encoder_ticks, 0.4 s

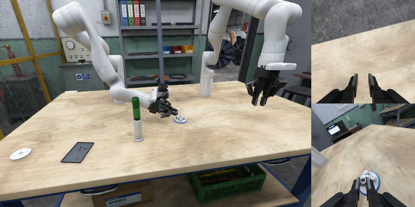R joints -13 61 -25 124 -91 41 156, 397 -22 61, -2 89 -46, 89 -19 -41, 13. L joints 22 38 33 84 -21 65 28, 579 300 171, 0 0 -100, -24 -97 0, 24. Camera 1072 -216 415, -91 13 -40, 16 99 -2
1895,2746,1758,3456,1014,2511,3822,13,2303,2478,2421,3003,1804,2782,2364,24

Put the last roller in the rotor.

1901,2753,1765,3449,1015,2504,3817,0,2304,2478,2421,3003,1804,2782,2364,24
